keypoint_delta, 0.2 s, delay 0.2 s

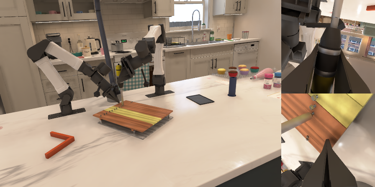R -149 359 1013, 65 76 -2, -76 65 1, 0. L -124 232 969, -92 38 -7, 8 1 -100, 32. Camera 412, -2 30 95, 100 7 0

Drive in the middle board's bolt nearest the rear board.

R500500500500500500500500500 L500502497500500513502500493
